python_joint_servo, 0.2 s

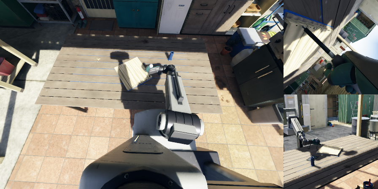R joints 8 64 50 83 -86 147, 584 153 150, 71 71 -4, -70 69 -18, 0, tips 35 65 102, 18 32 74, 5 29 74, -8 26 68, -19 27 69. Torso joints 690. Base. Camera 10 173 884, 36 1 -93, 3 -100 0
arm.servo_j([0.134, 1.109, 0.050, 1.446, -1.501, 2.569])
arm.gripper.move(0.000)
arm.move_thumb(0.035, 0.065, 0.102)
arm.move_index(0.018, 0.032, 0.074)
arm.move_middle(0.005, 0.029, 0.074)
arm.move_ring(-0.008, 0.026, 0.068)
arm.move_little(-0.019, 0.027, 0.069)
torso.move(0.690)
base.move(0.000, 0.000, 0.000)

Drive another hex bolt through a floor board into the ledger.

arm.servo_j([0.134, 1.109, 0.050, 1.442, -1.501, 2.572])
arm.move_thumb(0.034, 0.068, 0.101)
arm.move_index(0.020, 0.032, 0.074)
arm.move_ring(-0.008, 0.027, 0.056)
arm.move_little(-0.018, 0.028, 0.048)
